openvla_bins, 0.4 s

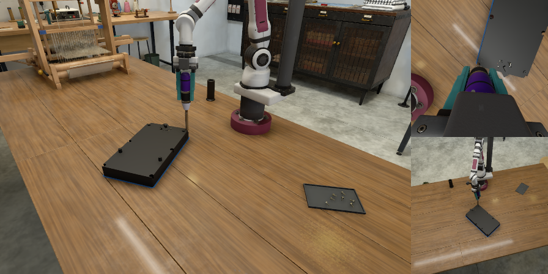R -71 -143 935, -3 94 33, -99 -7 11, 34. Camera 538, 1 -86 -52

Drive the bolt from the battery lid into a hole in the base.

130 131 131 128 128 128 78
